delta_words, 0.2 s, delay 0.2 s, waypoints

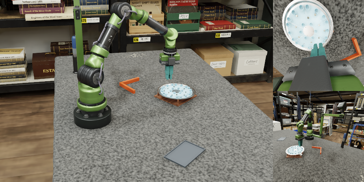R 173 672 1599, 0 100 -2, -98 0 -19, 6. Camera 1534, 0 43 90, 100 -1 0

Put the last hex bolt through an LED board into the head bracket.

R right 47 down 6 away 6 tipnear 15 cw 20 close 3
